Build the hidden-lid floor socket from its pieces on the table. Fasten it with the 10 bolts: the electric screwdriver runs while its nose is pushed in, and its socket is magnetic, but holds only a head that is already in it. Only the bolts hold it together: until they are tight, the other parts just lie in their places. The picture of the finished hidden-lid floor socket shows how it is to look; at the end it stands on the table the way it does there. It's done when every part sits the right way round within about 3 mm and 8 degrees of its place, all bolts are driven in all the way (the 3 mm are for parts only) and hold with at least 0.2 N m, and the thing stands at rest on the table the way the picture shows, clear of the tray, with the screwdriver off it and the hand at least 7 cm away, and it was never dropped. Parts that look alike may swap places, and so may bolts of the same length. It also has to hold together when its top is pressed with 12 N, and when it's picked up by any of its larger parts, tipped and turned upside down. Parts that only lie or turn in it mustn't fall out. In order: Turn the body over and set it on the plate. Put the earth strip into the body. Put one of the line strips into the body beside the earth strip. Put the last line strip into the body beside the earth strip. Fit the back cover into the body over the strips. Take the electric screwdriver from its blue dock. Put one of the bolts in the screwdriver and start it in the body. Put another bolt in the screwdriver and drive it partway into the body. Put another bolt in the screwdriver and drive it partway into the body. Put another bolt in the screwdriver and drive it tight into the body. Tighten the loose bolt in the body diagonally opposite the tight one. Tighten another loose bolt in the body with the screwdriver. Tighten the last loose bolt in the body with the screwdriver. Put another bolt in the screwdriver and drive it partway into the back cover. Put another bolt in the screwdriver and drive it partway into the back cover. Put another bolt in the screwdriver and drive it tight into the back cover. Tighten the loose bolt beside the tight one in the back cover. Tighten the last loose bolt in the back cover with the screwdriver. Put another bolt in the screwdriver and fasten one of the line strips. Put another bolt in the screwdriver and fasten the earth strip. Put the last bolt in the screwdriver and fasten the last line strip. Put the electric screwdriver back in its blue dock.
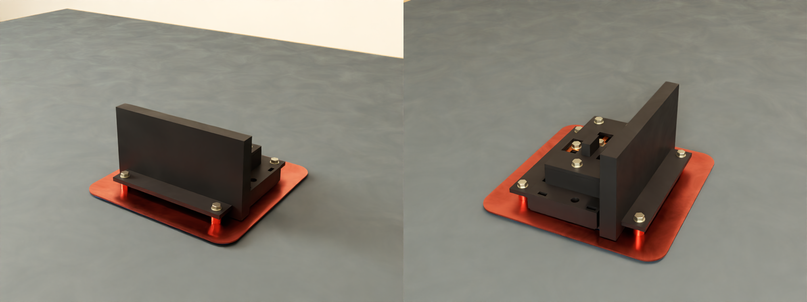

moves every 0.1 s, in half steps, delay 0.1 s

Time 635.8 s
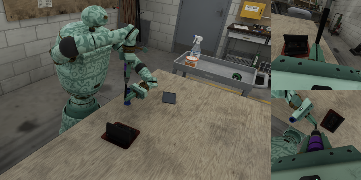C531 R497621501500600502535501406035e436577467 L497661501428522434433500574003e524658607

R499496502500496500500
hold
hold
hold
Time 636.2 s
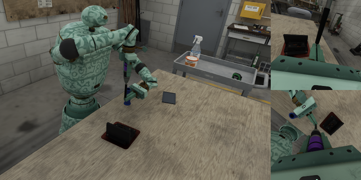C531 R497621500500600502544501410035e436578467 L497661501428522434433500574002e524658607

hold
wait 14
L498498500500500500515
R498496500502498501500 L498500500
hold
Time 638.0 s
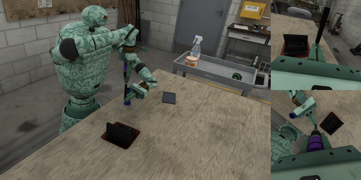C531 R497621500500600502544502410035e436578467 L497661501428522435433500574017e524658607

R500498502500500500500
R499498502
R498494500 L501496504
R498486500 L504496507
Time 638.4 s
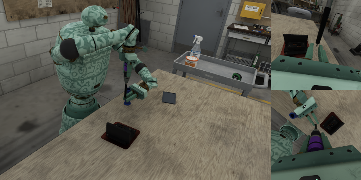C531 R497621501500600502544502410035e436578467 L497661501428522434433500574017e524658607

R499486494 L511494512
R498488486 L519492518
R498504468 L527486524
R497522447498500499500 L530478529
